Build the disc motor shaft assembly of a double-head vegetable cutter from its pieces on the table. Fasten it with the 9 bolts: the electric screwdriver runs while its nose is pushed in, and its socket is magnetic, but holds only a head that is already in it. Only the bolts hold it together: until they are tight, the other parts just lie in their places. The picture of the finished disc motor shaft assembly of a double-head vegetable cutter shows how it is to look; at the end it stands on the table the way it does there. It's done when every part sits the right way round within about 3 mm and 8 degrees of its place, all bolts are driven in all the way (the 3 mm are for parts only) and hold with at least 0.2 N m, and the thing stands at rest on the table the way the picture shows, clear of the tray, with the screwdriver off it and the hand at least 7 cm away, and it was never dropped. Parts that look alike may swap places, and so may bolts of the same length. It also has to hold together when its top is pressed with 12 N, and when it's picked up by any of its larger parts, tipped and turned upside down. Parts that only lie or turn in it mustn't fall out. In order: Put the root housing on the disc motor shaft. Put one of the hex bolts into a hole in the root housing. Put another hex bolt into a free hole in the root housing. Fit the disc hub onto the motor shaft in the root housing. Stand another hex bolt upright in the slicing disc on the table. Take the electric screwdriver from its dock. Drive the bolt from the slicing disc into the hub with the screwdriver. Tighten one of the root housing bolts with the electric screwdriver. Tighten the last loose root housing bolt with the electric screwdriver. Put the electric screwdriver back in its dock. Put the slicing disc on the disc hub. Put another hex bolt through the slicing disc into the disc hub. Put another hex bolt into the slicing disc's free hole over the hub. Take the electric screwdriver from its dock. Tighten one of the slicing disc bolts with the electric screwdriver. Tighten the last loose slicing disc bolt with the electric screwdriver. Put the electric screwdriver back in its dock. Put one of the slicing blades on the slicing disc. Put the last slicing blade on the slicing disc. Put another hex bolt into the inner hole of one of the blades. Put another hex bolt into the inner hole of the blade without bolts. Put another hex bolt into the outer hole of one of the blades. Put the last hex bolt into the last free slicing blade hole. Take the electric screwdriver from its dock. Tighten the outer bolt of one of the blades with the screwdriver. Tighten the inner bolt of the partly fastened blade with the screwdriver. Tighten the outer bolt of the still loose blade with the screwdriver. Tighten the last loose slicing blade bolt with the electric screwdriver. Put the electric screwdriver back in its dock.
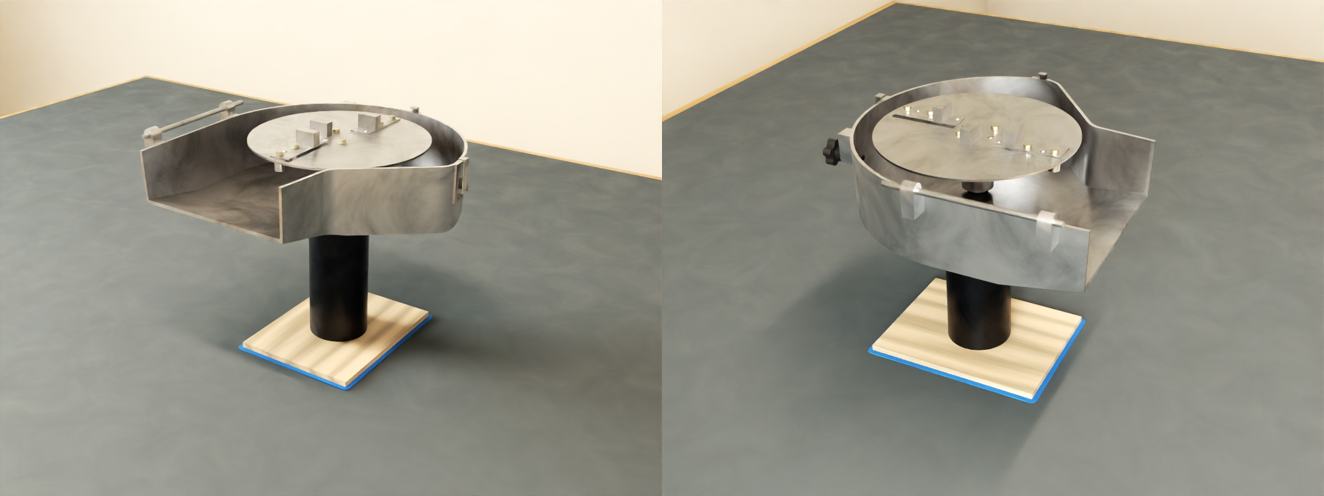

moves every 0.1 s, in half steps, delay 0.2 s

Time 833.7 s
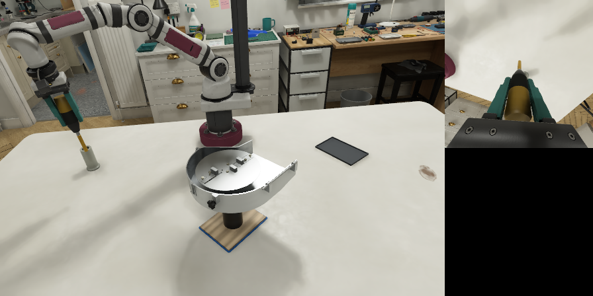C534 R382596436501599517407507464036

R559478435493438495500
R563480438493438495500
R564478442493438493500
R562478445493438495500
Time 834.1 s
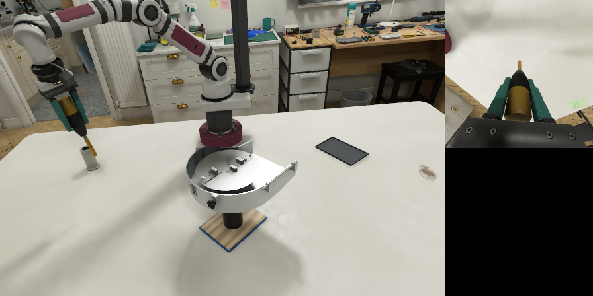C534 R395592422498599511434507425036

R562478446493438495500
R566482448493436495500
R571484450493436495500
R573482455494438497500
